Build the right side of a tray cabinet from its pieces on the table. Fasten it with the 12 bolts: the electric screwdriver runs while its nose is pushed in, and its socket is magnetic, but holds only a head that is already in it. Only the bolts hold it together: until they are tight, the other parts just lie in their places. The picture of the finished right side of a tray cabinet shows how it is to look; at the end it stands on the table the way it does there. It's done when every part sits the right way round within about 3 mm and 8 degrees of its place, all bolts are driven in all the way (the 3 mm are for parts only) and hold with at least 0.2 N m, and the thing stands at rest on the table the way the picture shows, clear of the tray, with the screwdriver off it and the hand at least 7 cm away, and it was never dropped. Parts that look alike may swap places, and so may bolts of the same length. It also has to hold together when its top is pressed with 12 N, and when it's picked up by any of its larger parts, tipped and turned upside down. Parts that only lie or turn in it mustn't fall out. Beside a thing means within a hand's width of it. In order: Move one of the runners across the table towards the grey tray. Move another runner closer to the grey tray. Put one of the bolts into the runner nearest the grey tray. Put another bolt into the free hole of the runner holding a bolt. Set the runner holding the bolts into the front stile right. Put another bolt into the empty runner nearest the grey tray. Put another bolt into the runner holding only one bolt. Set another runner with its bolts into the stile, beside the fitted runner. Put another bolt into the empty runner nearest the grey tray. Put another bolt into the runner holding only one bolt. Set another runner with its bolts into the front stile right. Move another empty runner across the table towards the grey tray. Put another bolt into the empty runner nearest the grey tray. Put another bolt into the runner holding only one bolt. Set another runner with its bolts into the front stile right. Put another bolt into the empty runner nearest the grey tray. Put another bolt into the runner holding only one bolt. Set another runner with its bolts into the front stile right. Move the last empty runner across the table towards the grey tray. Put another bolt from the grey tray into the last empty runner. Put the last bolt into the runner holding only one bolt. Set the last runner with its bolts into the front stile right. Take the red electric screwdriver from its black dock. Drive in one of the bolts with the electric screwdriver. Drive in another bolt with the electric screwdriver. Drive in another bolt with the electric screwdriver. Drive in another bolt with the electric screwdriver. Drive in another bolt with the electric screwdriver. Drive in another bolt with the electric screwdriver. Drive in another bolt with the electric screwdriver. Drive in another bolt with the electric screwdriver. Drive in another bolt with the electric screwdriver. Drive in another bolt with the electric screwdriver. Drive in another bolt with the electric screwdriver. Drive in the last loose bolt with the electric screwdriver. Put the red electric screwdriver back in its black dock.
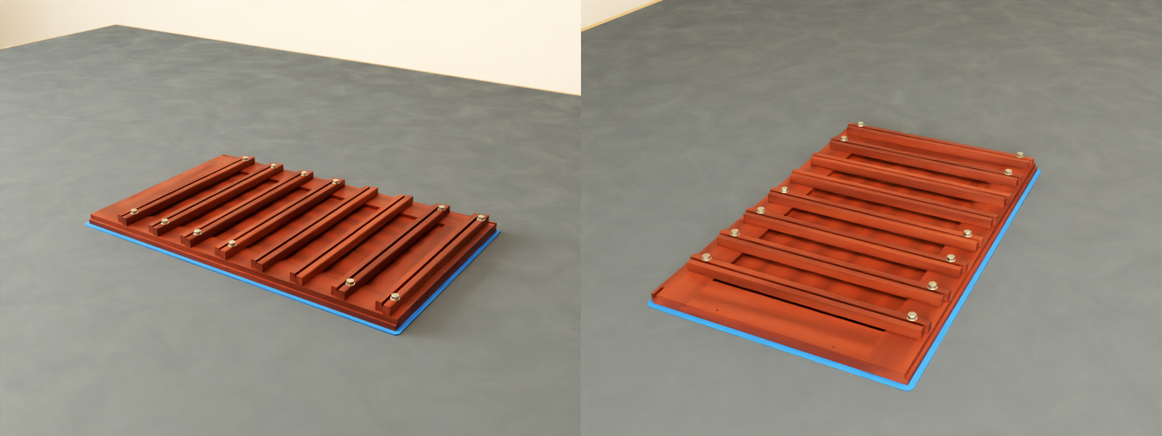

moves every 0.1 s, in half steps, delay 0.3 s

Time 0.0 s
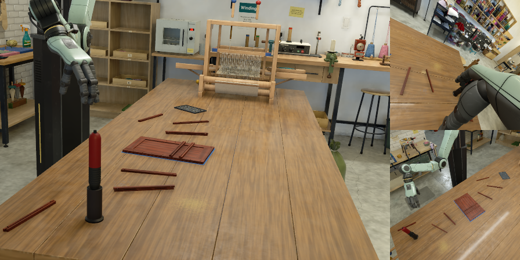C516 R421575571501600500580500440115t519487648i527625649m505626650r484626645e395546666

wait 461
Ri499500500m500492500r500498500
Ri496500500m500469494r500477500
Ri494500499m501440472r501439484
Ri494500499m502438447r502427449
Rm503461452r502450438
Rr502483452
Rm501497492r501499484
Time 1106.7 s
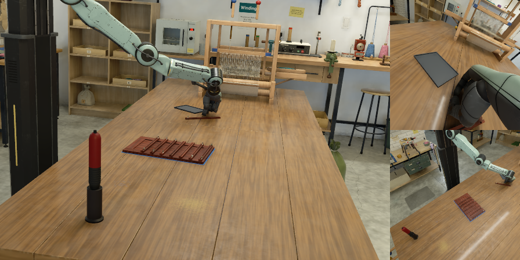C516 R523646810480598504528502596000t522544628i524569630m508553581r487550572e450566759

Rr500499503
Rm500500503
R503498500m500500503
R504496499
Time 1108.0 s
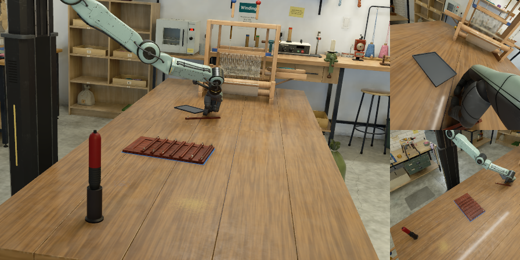C516 R524645810480598504528502596000t522543628i524570630m508552589r487548580e452564759

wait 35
R500502500
R500504500
R501504499
hold
hold
R500500500
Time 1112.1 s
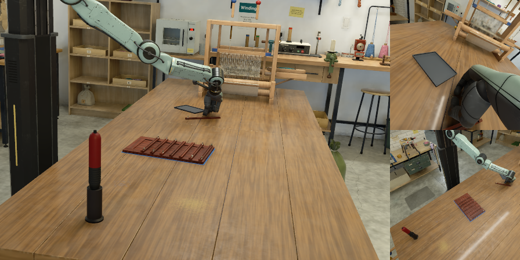C516 R524646810480598504528502596000t522543628i524570630m508552590r487548580e452564759

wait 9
R500502500
hold
Rt500500501
Ri500501501
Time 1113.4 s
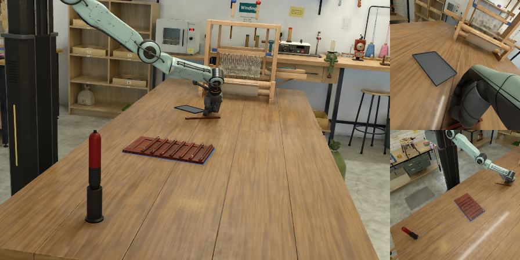C516 R524646810480598504528502596000t522543628i524570630m508552590r487548580e452563759

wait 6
Rt500502499i500498499m500500498r500501499
Rm500500496r500500497
Rr500500496
Ri500499500m500500496
Rm500500496r500500497
Rt500501500i500499500r500501497
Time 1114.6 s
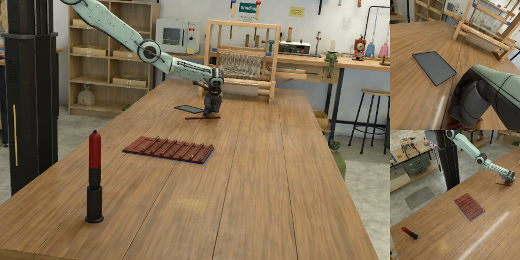C516 R524646810480598504528502596000t523544628i524569630m508552588r487549579e452563759

Rm500500498
Rr500501498
Rt500501500
Ri500499500
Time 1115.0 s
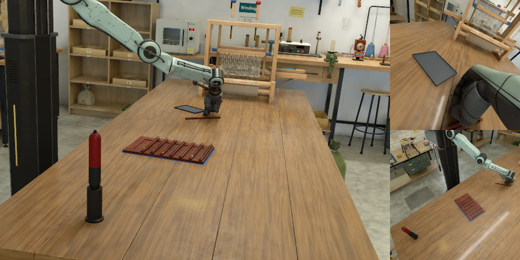C516 R524646810480598504528502596000t523545628i525568630m508553583r487549574e452563759

hold
hold
Rt500501500
Rm500500499
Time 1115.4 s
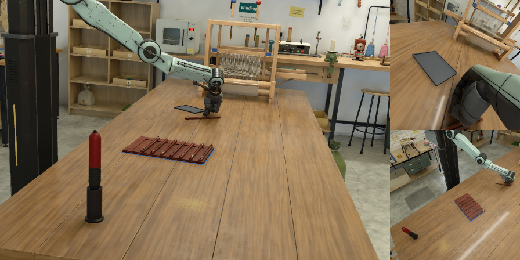C516 R524646810480598504528502596000t523546628i525567630m508553582r487549573e452563759

Ri500499500
Rt500501500
hold
hold
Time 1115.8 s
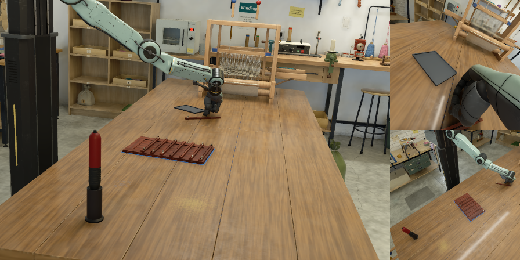C516 R524646810480598504528502596000t523546628i525567630m508553582r487549572e452563759

hold
hold
Rt500501500
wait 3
Ri500498500
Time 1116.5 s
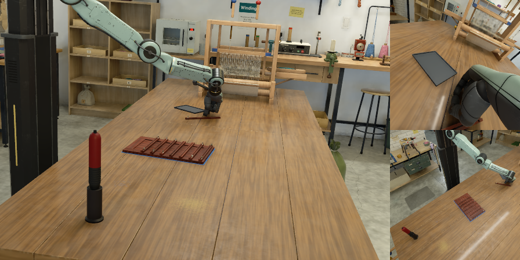C516 R524646810480598504528502596000t523546628i525567630m508553581r487549572e452563759

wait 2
Rt500502499
hold
R500498500
R501486499t500502500
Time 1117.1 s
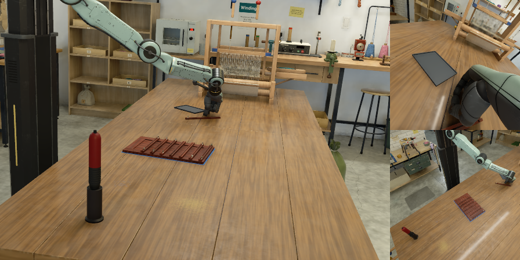C516 R524646810480598504528502596000t523546628i525566630m508552581r487549572e452563759

R504474499500498497500
R509468495502490484500
R514470489505482470500i500497498
R519472482505476459500
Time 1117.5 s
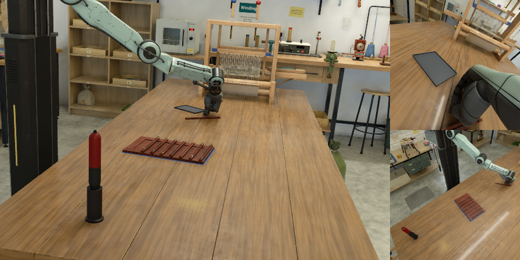C516 R524645810480598504528502596000t522546628i525566630m508552581r487549572e452564759

R525476479507472452500
R525486479504472449500
R526494478501472449500
R526502478500474448500
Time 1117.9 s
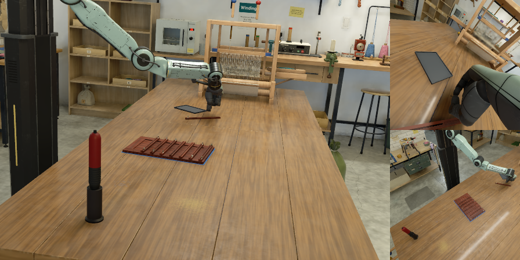C516 R529637807504600506513493599000t522547628i525566630m508552581r487549572e443575755

R527506477498476446500
R525510479496478449500
R522510482495480455500
R513516488496488470500
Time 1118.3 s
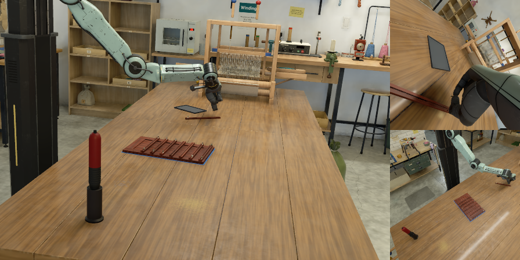C516 R536636803540591512489492599000t522547628i525566630m508552581r487549572e435583751

R507520493499496484500
R503516497
hold
hold
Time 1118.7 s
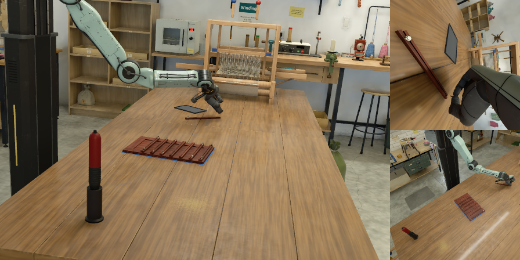C516 R541638800562577516476499597000t522547628i525566630m508552581r487549572e432586749

hold
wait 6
R500500500499498501500
R501500501497498511500
R503502503495500518500
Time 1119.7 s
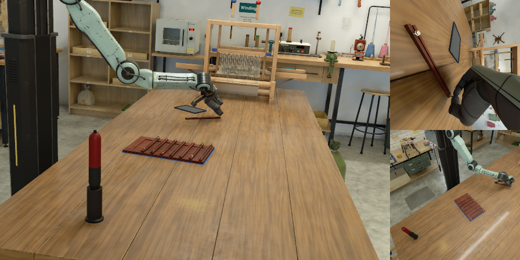C516 R541640799564575516476499597000t522547628i525566630m508552581r487549572e432586749

R503504503494500522500
R501504504495500521500
R500500503497500511500
R499500499498500504500
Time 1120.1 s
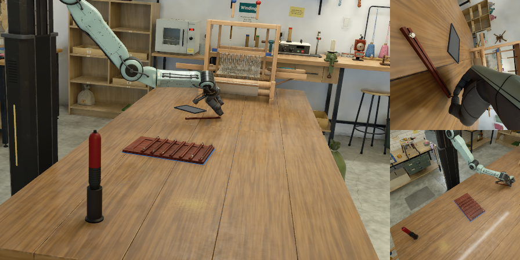C516 R541641800556581514475500597000t522547628i525566630m508552581r487549572e435583750

hold
R500498500
hold
hold
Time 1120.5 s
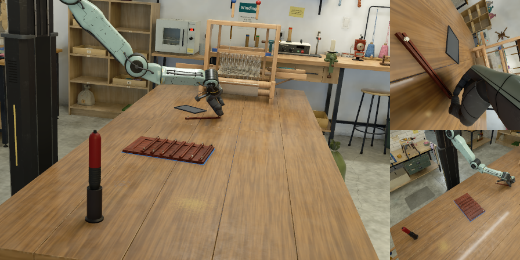C516 R541641800550586513475500597000t522547628i525566630m508552581r487549572e441578751

hold
R500500500
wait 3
R500500500
R500504500
R500506500
R500504500
